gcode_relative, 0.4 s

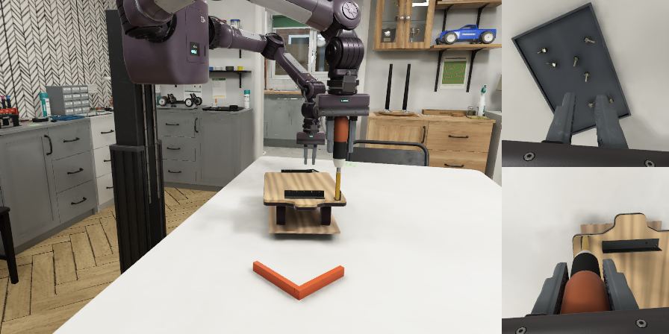R 605 -265 235, 2 -2 -100, -96 -27 -1, 35. L 470 323 57, 0 0 -100, -99 -15 0, 20. Base. Camera 633 -1108 395, -27 93 -25, 96 28 1

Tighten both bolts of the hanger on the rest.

T1 G91 G1 X-13.0 Y1.9 Z11.7 A0.0 B0.0 C0.0 S0.4
